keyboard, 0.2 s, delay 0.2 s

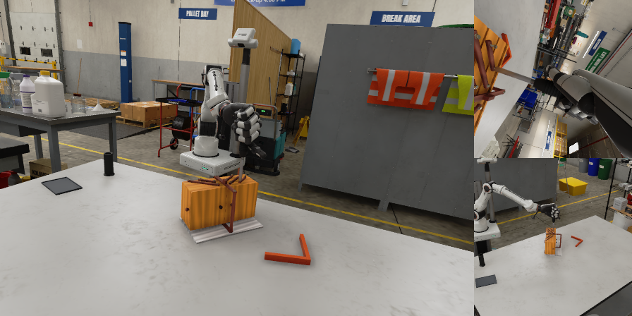R 21 201 798, -21 29 -93, 96 -9 -25, 0, tips 92 136 113, 31 50 89, 8 54 78, -17 57 81, -41 61 67. Base. Camera 503, 3 30 95, 100 -10 0

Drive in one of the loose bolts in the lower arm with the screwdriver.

> a1 r2 w1
